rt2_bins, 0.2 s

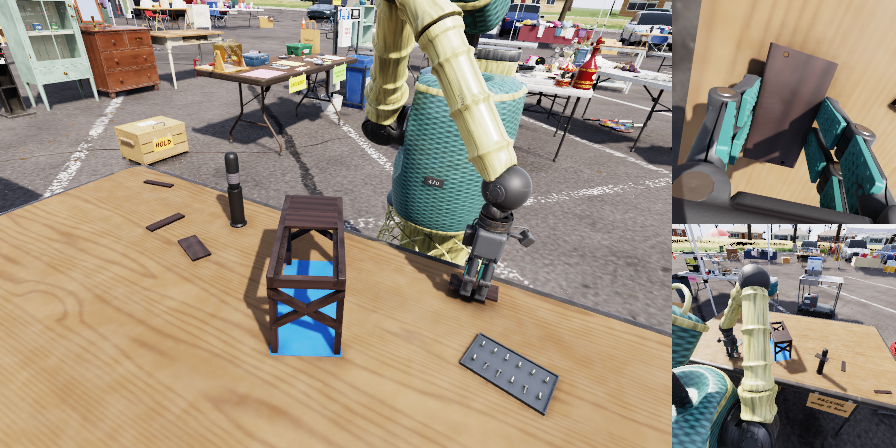R 545 185 46, 0 0 -100, 100 5 0, 50. Base. Camera 1244 162 564, -77 -36 -53, -45 89 5

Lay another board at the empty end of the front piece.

0 148 111 148 127 129 170 163 128 128 128
